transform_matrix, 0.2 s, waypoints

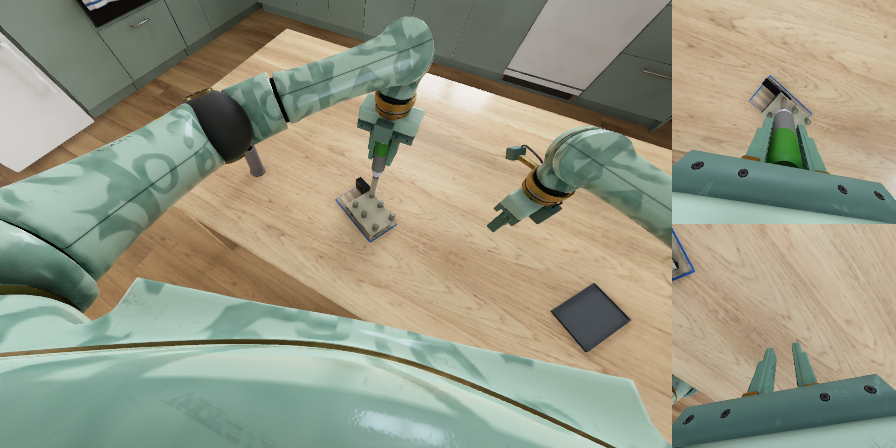R 440 -300 123, 0 0 -100, 66 -75 0, 23. L 518 -14 193, -1 0 -100, -27 -96 0, 32. Base. Camera 125 12 601, 45 9 -89, 19 -98 0
right matrix: 0.755 0.656 -0.003 0.440 0.656 -0.755 0.001 -0.300 -0.002 -0.003 -1.000 0.123; gripper: 0.023
left matrix: 0.964 -0.267 -0.005 0.518 -0.267 -0.964 0.005 -0.014 -0.006 -0.003 -1.000 0.193; gripper: 0.032
base: 0.000 0.000 0.000

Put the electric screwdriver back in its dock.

right matrix: 0.755 0.656 -0.004 0.441 0.656 -0.755 0.001 -0.300 -0.002 -0.004 -1.000 0.122
left matrix: 0.964 -0.266 -0.008 0.517 -0.266 -0.964 0.007 -0.013 -0.009 -0.005 -1.000 0.193; gripper: 0.000
